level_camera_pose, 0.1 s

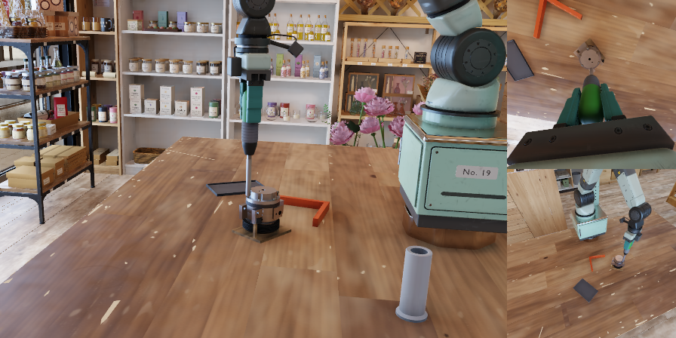R 0 176 1081, 1 100 0, 29 0 -96, 33. Camera 430, 1 26 97, 100 -3 0
R500544520501600500529500404033

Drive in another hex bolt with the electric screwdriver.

R500545520500600500529500404024
